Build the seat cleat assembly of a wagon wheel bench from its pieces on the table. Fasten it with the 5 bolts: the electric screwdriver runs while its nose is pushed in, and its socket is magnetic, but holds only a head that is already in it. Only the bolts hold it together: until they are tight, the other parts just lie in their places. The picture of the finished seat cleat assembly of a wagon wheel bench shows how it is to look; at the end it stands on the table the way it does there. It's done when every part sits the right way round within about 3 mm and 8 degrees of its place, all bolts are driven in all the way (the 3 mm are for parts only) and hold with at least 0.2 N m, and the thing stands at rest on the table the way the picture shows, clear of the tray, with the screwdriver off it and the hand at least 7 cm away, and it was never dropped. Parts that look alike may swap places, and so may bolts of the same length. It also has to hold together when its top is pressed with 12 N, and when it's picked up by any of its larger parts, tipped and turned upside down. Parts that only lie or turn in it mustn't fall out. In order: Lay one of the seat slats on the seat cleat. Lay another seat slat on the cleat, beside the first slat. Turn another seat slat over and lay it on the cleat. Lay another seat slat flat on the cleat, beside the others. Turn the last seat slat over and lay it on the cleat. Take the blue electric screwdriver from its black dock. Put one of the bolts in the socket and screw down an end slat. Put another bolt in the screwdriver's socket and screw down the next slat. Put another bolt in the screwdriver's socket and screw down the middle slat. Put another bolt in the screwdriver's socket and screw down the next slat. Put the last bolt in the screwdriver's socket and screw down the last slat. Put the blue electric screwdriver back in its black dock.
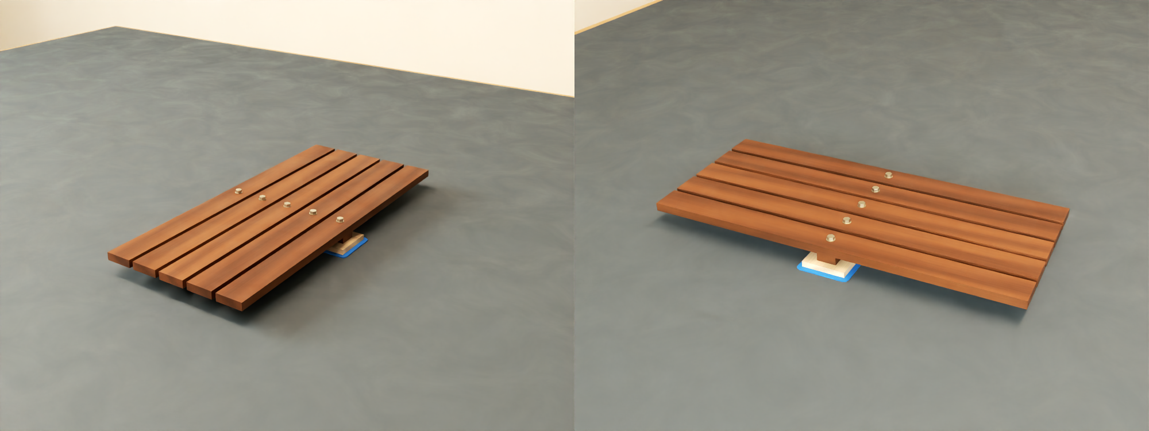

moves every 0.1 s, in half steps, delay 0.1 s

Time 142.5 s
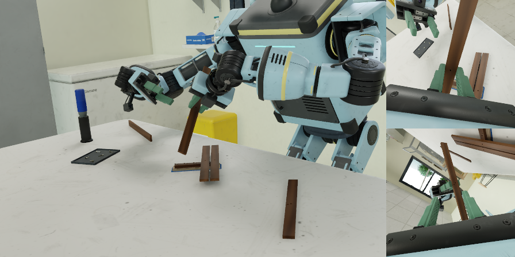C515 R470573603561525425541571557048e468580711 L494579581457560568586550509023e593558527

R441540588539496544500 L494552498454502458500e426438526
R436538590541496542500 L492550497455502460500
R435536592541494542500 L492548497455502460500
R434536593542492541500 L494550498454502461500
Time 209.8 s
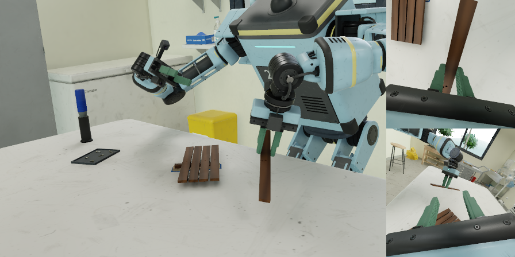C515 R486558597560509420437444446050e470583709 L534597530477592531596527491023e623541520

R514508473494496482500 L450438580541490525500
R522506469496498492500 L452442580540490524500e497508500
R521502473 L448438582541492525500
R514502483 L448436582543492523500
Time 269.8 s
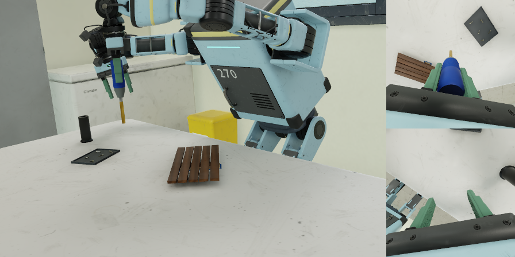C515 R426580677522598498403522506074e420542754 L438557601499600500485500599036e514512593

R484524456501502506500
R476536440501502508500
R470544425500502510500
R468548418501502511500
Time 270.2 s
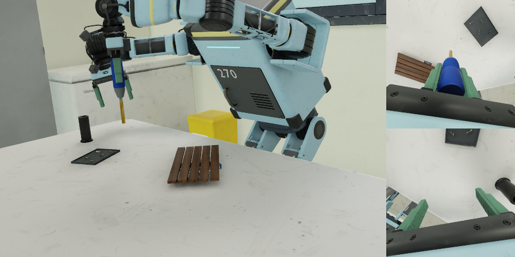C515 R422585668518598499402518507100e419543745 L438557601499600500485500599036e514512593

R465546419501502511500
R466544420500502513500e502508423
R468546421500502513500
R468546418499502512500
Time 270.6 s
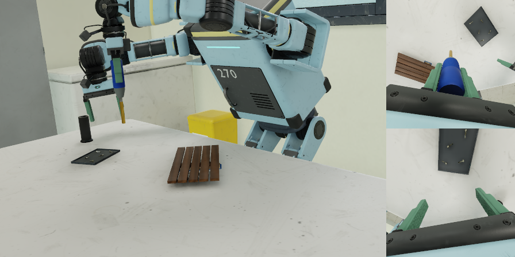C515 R415596649509600500401509509100e418547728 L438557601499600500485500599036e514512593

R465548416499502512500
R468542424500504510500
R476534437500502510500
R484524459
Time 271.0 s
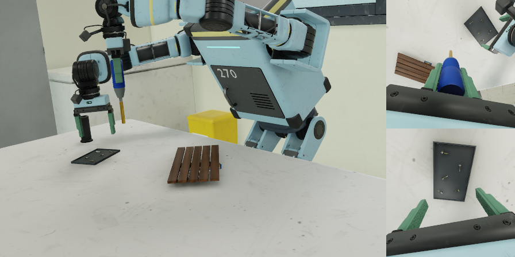C515 R408606632503600500401503511100e422550710 L438557601499600500485500599036e514512593

R491514475499502504500
R496508486
R499502494500500503500
hold
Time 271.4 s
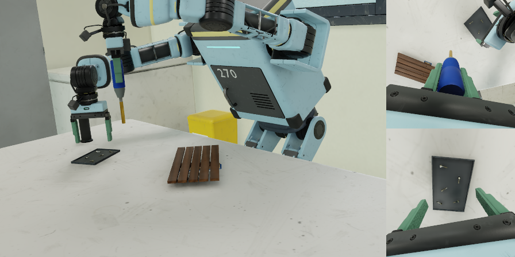C515 R406609627500600500401500512100e424551703 L438557601499600500485500599036e514512593

hold
hold
hold
hold
R500500500
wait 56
R500500500500504500460
R501502498500514500460
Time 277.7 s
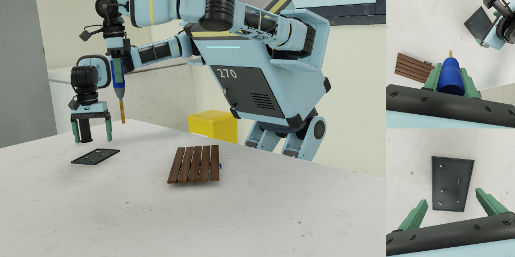C515 R406609627499600500401499511100e424551703 L438557601499600500485500599036e514512593

R501504498500530500460e500496500
R504504498500550500460
R506506499500570500460
R507508498497584500460
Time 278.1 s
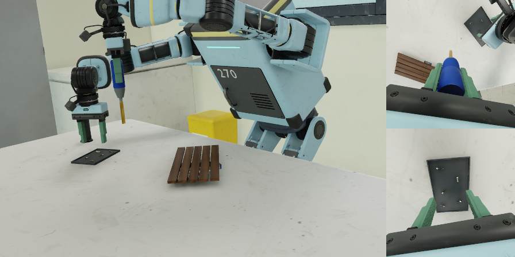C515 R406610627499600501406499533056e425551703 L438557601499600500485500599036e514512593

R507510498499590502469
R507510498500590500500e501504498
R505510497500588500500
R505514497500580500500
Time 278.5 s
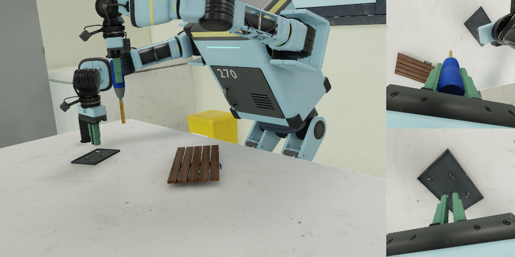C515 R408611627499600501437499578010e425553703 L438557601499600500485500599036e514512593

R506522499500564500500
R503524500500544500500
R502524501498526499500
R503518500498512499500
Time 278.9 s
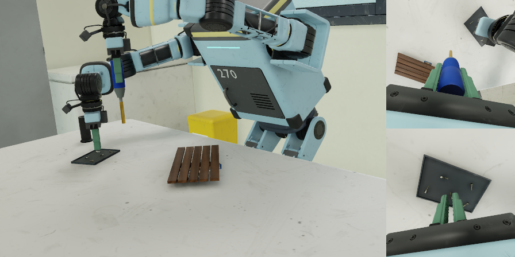C515 R408616627499600502489498599010e426556702 L438557601499600500485500599036e514512593

R502512501
hold
hold
hold
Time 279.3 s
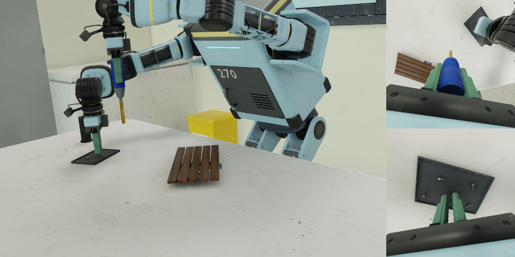C515 R409618627500600501494499600010e426558702 L438557601499600500485500599036e514512593

hold
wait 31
R500506500500492503500
R500512497500484503500
R500514497500486500500
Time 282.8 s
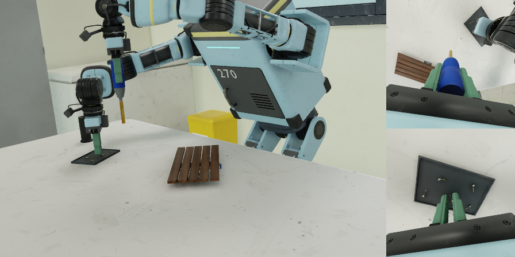C515 R409619627499600501490499599010e426558702 L438557601499600500485500599036e514512593

R498512499
R500510500
R499508502
hold
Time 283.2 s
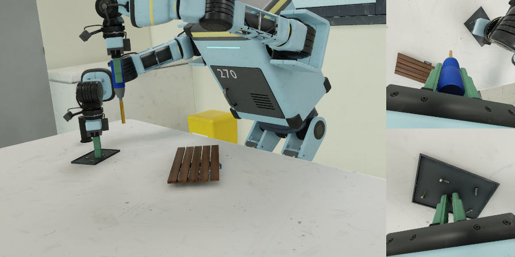C515 R408622626499600501485499599010e426559701 L438557601499600500485500599036e514512593

hold
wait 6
R502502501502500501490
hold
hold
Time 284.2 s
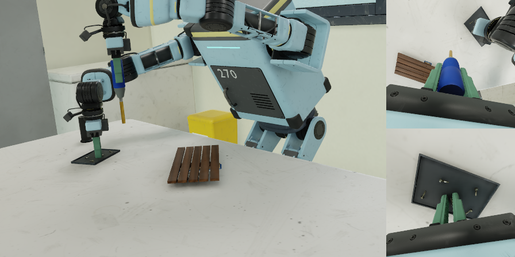C515 R408622626499600501485499599004e426559702 L438557601499600500485500599036e514512593

R500502500
hold
hold
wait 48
R500496500 L506500499502496504500
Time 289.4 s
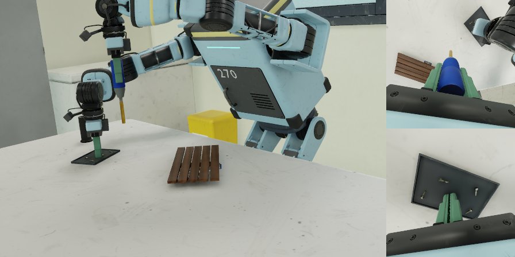C515 R408622626499600501485498599002e427559701 L438557601499600500485500599036e514512593

R500490500 L514504498505490507500
R510480497498504496500e496486505 L532508498512482514500
R522472495495510491500 L548514500517472521500
R539466490491518485500 L562518498524464524500
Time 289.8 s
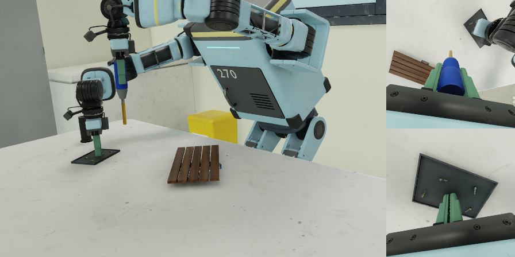C515 R409620627500600501487499599002e426558702 L441558601493600503478495598036e520511585

R556466488492526478500 L571522497532460528500
R572466486491534470500 L578524498538456530500e633526406
R586468481489542463500 L584524500540454529500
R595468480489546459500 L586524501545454528500
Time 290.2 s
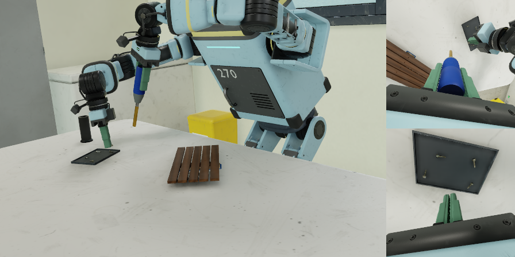C515 R420613624514599493505506600002e425558705 L455563601470594518455469584036e544514565

R596470479491544457500 L581524500547458524500
R589470481495540458500e499524520 L567524499542464521500
R578474485497534462500 L550526501536472516500e595544483
R557480489498526470500 L528526507527482511500
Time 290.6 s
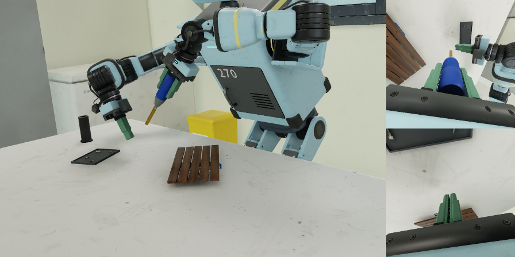C515 R440606620538590479539505592002e425563709 L472568600446577532442437552036e573525554

R535486492498516480500 L510522510518488509500
R518494496499508489500 L498518509510494503500
L495512506
L495506503
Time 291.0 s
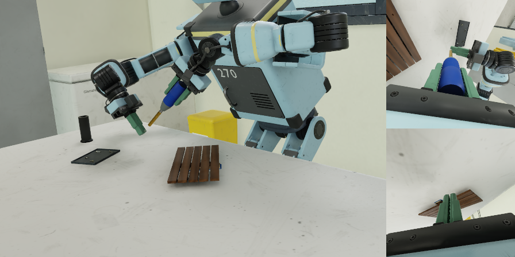C515 R449603618548583472551499586002e425566711 L476573602438569537442427537036e581531552

hold
hold
hold
hold
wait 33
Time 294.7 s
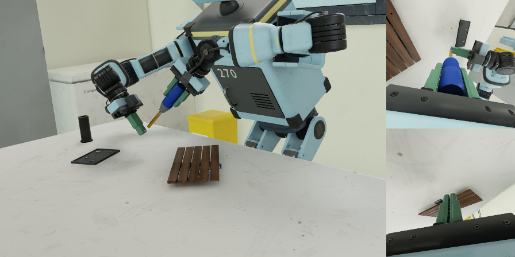C515 R449603618549582472552499586002e425566711 L475575603438569538442427536036e580531552

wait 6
L498502503
L491508508
L490510510
L492508507
R500498500 L495504503500500503500
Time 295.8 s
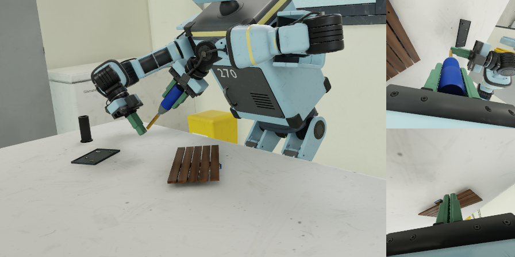C515 R449603618549582472552499586002e425566711 L474576604438569538441427536036e578531552

L495502503
L495502503
L498504503
L499502502
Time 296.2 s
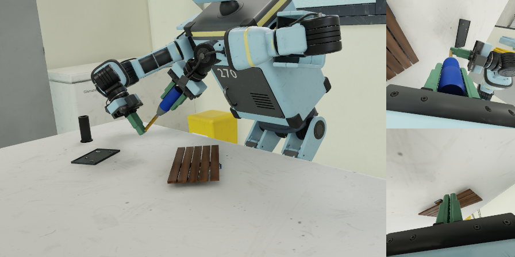C515 R449603618549582472552499586002e425566711 L472577605437568538442427536036e576532552

hold
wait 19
L498502503
L495506503
L493508505
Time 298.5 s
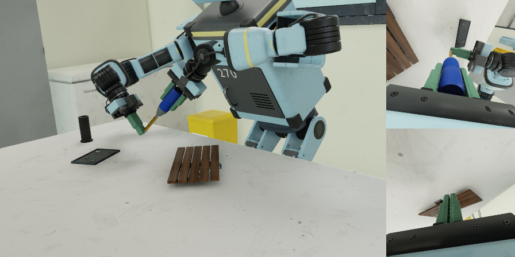C515 R449603618549583472552499586002e425566711 L472578605437568538442427536036e576532552

L492508507
L493508505
Le492494501
hold
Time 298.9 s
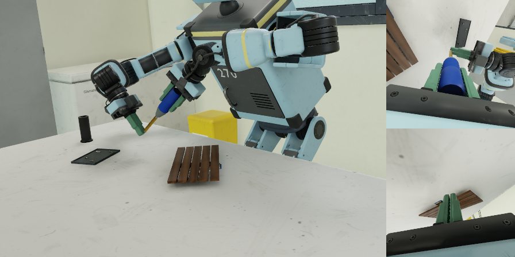C515 R448604619548583472552499585002e425566711 L471579605438568538442427536036e575532552

L496502505
hold
L498502503
L500500503
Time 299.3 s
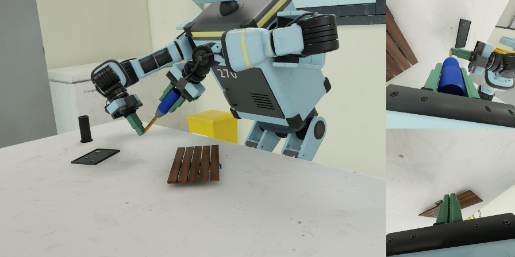C515 R449604619548583472552499586002e425566711 L471579605437568537442427536036e575531553

L503496500
L503496500
L503496500
L503496500
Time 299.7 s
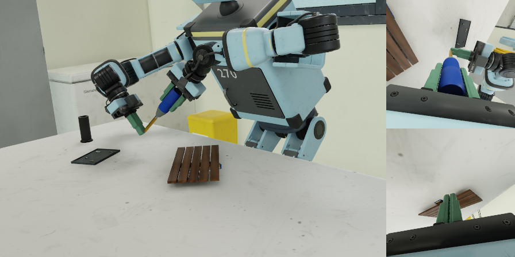C515 R449603619549583472552499586001e425566711 L472578605437568537442427536036e576531553

hold
hold
hold
hold
hold
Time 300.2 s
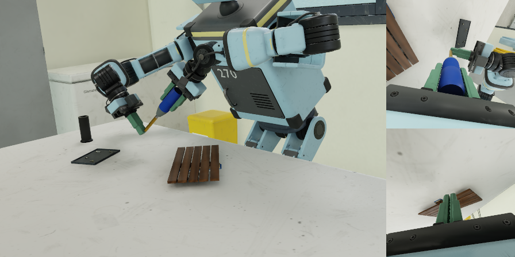C515 R449603618549582472551499586002e425566711 L472578605437568537442427536036e576531552

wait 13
R499500502502500501514
R500502500502500501510
R500502500500500500500
hold
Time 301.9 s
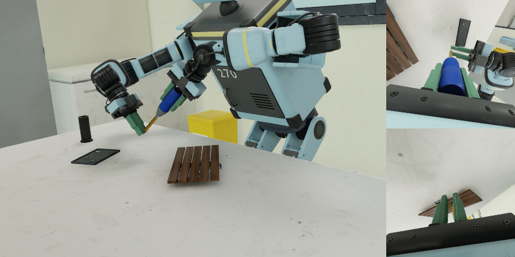C515 R449603618549583472552498586012e425566711 L472578605437568538442427536036e576531552

hold
hold
hold
hold
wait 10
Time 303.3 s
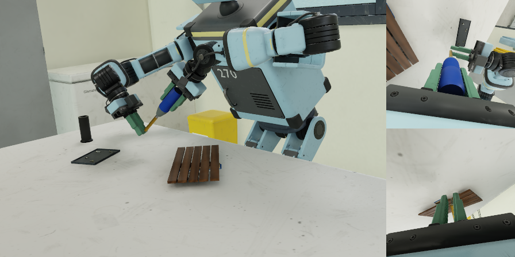C515 R449603618549583472552499586012e425566711 L472578605437568538442427536036e576531552

hold
hold
hold
hold
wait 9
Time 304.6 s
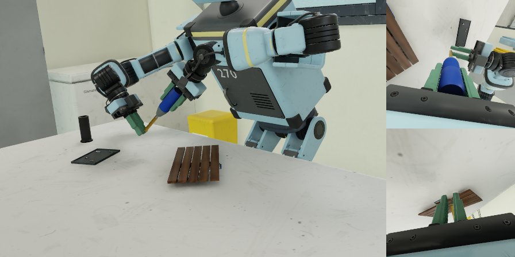C515 R449603618549583472552499586012e425566711 L472578605437568538442427536036e576531552

hold
hold
hold
hold
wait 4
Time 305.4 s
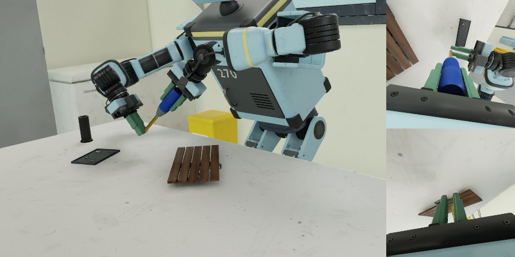C515 R449603618549583472552499586012e425566711 L472578605437568538442427536036e576531552

hold
hold
hold
hold
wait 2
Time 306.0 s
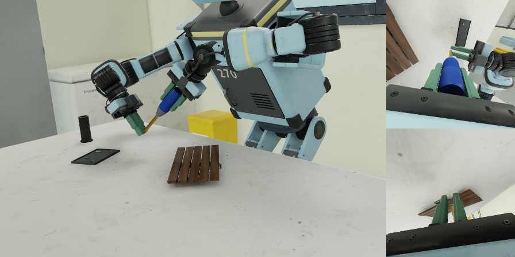C515 R449603618549583472552499586012e425566711 L472578605437568538442427536036e576531552

hold
R496498502 L504494498
R489496504502500501496 L509490495498500499500
R473496505505504507500 L522484485495500493500
R460502502510506510500 L535482472491500485500
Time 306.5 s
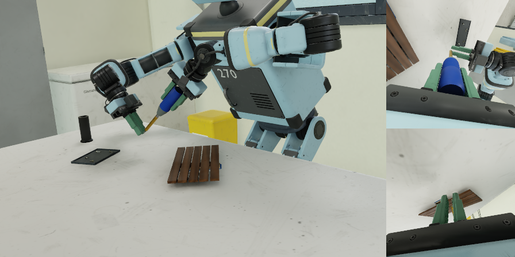C515 R448603619549583472551499586011e425566711 L472578605437568538442427536036e577531552

R441508497515508517500 L549482460484500475500
R425516494518510522500 L563488453479500465500
R412522492523514526500 L569492448474500456500e508458509
R406528490526516531500e511464447 L573494443472500452500
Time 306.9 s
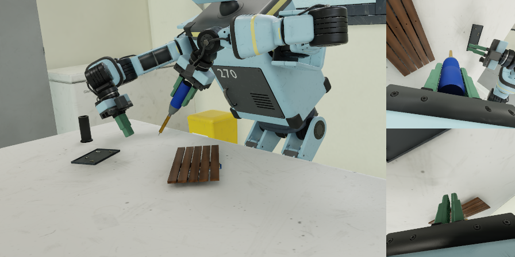C515 R438604619539589477556496583006e425561707 L481574598448580531432440542036e582526553

R402530489527516534500 L573494440468500450500
R400526487524516534500 L569494442469500452500
R415536491522516530500 L558502452474500459500
R435530492516512525500 L541502464482500471500
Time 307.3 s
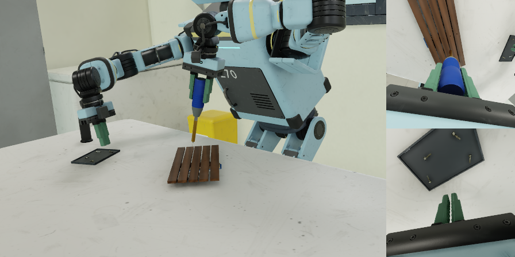C515 R415611616514599494567495574006e429555695 L498573585484598509417481552036e580517555

R457528497509508517500 L526506477488500483500
R474526497504504511500 L513508490493500492500
R487520500 L504504498
R496514499
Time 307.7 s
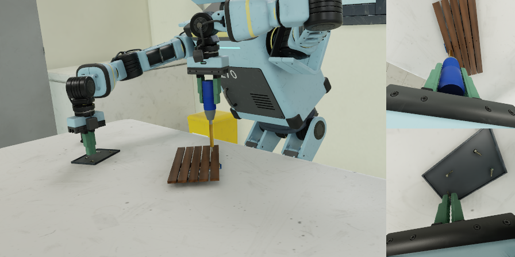C515 R405616615501600501572498569006e434555686 L504575579498600500415498553036e579516556

hold
hold
hold
L500498500498500499500
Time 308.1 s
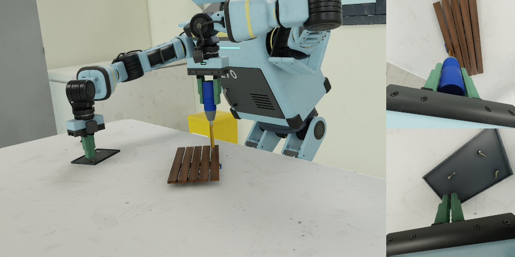C515 R405618615500600501572499569006e434556686 L504575579498600500415499553036e578516556

hold
hold
hold
hold
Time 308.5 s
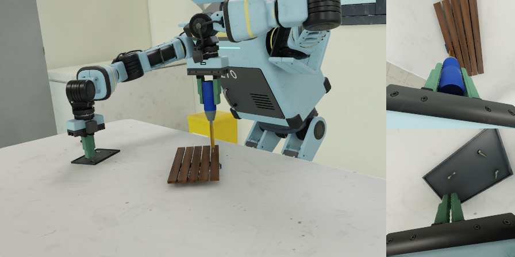C515 R405618615500600501572499569006e434556686 L504575579499600499415500553036e578516556

hold
hold
hold
hold
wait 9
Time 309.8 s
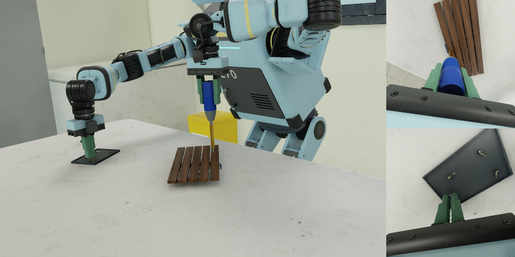C515 R405618615500600501572499569006e434556686 L504575579499600499415500553036e578516556

hold
hold
hold
hold
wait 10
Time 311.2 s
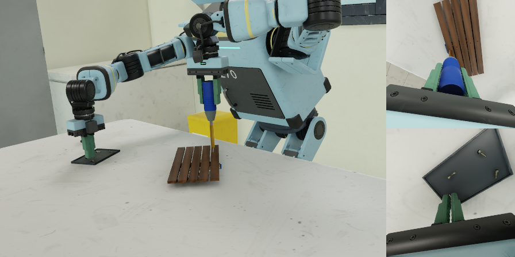C515 R405618615500600501572499569006e434556686 L504575579499600499415500553036e578516556

hold
hold
hold
hold
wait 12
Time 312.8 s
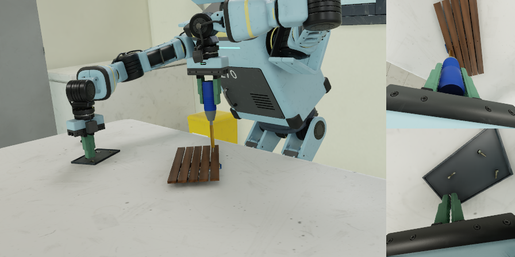C515 R405618615500600501572499569006e434556686 L504575579499600499415500553036e578516556

hold
hold
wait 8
L502502501
L503506500
